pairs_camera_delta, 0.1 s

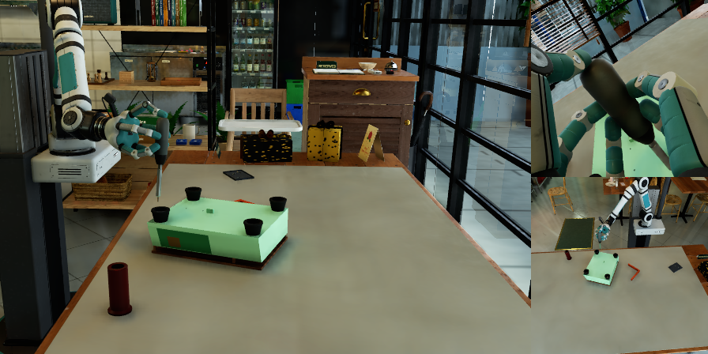R -258 -96 1411, 91 17 -37, -13 98 13, 57, tips 0 -54 145, 20 -5 145, 19 20 144, -22 17 143, -20 -6 145. Base. Camera 573, 2 -96 -27

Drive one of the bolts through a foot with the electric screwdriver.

position x=+0 y=+6 z=-34 rotation rx=+3.2 ry=+6.0 rz=-2.7 grip=-15 thumb thumb_x=-1 thumb_y=+31 thumb_z=-9 index index_x=-44 index_y=-4 index_z=-35 middle middle_x=-36 middle_y=-10 middle_z=-20 ring ring_x=+38 ring_y=-6 ring_z=-19 little little_x=+44 little_y=-10 little_z=-36 | base forward=+0 left=+0 turn_left=+0.0
